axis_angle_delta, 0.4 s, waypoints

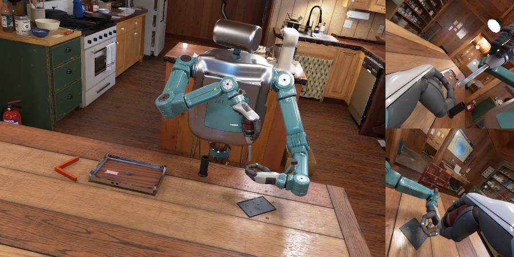R 426 112 319, 5 17 -98, 65 74 16, 25, tips 14 24 124, 23 65 125, 5 64 125. L 427 134 179, -75 -66 -1, -66 74 11, 0, tips 18 -41 105, 20 -51 108, 6 -44 64. Base. Camera 1667 0 911, -89 -9 -44, -16 98 12

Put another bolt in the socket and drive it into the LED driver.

right position: 0.0 0.0 0.1; gripper: 1.0; thumb: 0.3 3.4 -1.3; index: -0.1 -1.6 -0.5; middle: 0.0 -1.5 -0.6
left position: 0.0 0.0 0.0; thumb: 0.0 -0.2 -0.1; index: 0.0 0.3 -0.1; middle: 0.0 0.0 0.0
base: 0.0 0.0 0.0
